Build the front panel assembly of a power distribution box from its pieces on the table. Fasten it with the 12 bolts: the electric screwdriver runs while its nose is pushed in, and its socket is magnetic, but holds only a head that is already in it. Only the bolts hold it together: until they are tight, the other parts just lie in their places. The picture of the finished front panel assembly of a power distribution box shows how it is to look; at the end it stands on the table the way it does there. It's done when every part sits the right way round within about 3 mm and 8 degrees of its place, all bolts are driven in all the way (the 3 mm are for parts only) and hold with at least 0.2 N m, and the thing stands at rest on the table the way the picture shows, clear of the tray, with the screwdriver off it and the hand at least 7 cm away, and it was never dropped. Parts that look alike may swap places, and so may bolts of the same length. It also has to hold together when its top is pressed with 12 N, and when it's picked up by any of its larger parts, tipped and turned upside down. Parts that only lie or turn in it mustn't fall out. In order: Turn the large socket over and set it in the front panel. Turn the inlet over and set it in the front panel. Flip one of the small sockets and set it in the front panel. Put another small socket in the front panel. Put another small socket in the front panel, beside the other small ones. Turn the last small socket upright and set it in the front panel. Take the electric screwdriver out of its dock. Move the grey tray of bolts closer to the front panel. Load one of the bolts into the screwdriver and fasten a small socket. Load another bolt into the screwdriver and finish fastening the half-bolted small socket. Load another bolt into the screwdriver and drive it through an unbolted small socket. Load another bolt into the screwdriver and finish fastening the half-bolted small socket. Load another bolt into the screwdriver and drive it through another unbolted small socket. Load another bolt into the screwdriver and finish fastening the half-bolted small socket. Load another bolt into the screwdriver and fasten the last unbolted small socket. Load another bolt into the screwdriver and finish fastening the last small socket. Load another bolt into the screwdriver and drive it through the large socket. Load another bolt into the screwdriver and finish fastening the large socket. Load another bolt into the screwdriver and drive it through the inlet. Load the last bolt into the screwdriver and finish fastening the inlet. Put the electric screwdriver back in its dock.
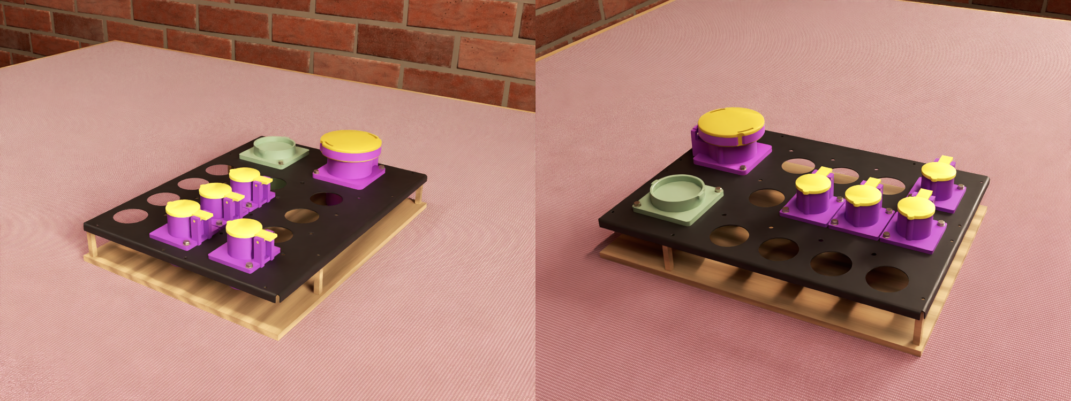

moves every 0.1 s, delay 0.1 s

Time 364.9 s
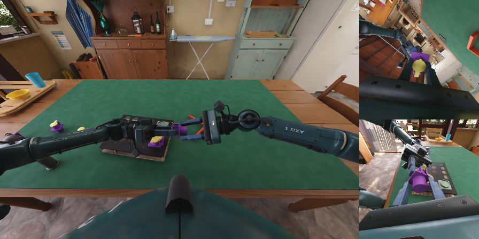C544 R498587325406533509500475597050e613561281 L493585325600501499500550587031e380566282 E500544

hold
R502499500
R504498500 L498499499
R506497500e504495497 L497499499
R509497499500500499500 L495499500
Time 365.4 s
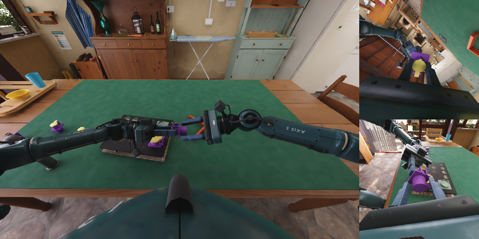C544 R499586325406533509500475597050e614560280 L492585325600501499500550587031e379566282 E500544

R513496499500500498500 L494499501501500501500
R518496498500500496500 L493499502502500502500
R524495497500500493500 L492499502505501504500
R530495497499500489500 L491499504507501506500
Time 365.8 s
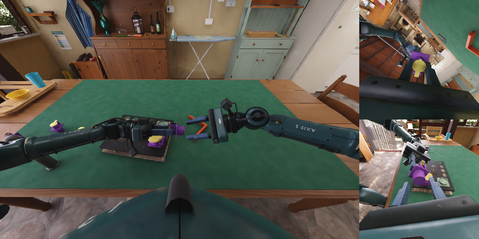C544 R505584325408537509500475597050e618555276 L490585325600503499499548588031e378563281 E500544

R536495498498500486500 L489498505509501507500
R540496497498499484500 L489498506511502509500
R545497496498499481500 L488498507514503511500
R551496495498500477500 L487499508516504512500
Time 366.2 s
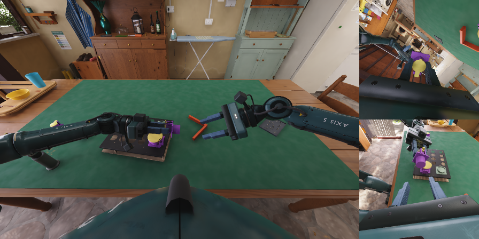C544 R518582324415553508495477597050e622549270 L486584327599513498497537593031e376559281 E500544

R555496495497500473500 L486499509518505514500
R558495495497500471500 L485500511519506516500
R559494495497500470500e503484492 L485500512520507517500
R558493495497500471500 L485501512520508517500
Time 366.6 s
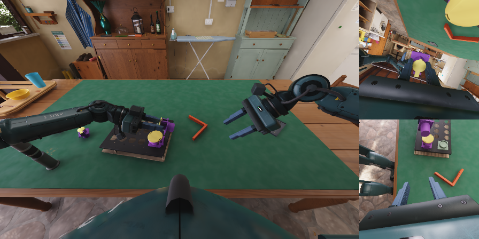C544 R544580321444583505487485598050e626540262 L479584332593536497500508600031e375549282 E500544

R554493495497500473500 L485501512520510517500
R548494495497500476500 L484503513519511517500
R542494496498500479500 L484503513519512518500
R535495497498500482500 L484504512518514518500
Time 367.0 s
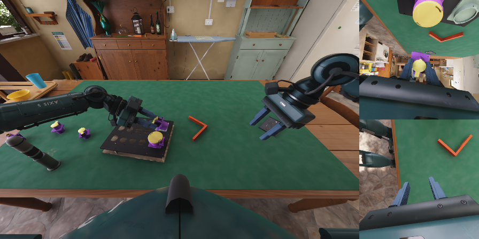C544 R566579318478597502484494599050e627539261 L473586337581559498516480597031e377543285 E500544

R528496498498500486500 L484504513517515517500
R521497499499499489500 L484504513516516517500
R516498499499499492500 L483505513515516518500
R510498499499500495500 L483506513514517518500
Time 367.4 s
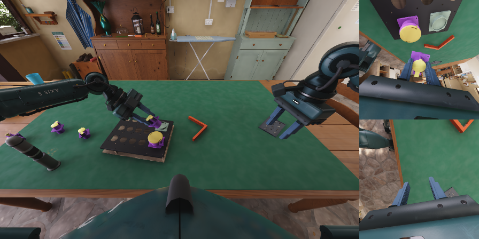C544 R577577317497600500483500599050e627538261 L466588342563578499544465583031e380538289 E500544

R505499500 L484506513512518518500e513487512
R501500500500500499500e500498500 L484506512511519518500
L484506511510520518500e514489512
Re500495499 L484507511508521517500
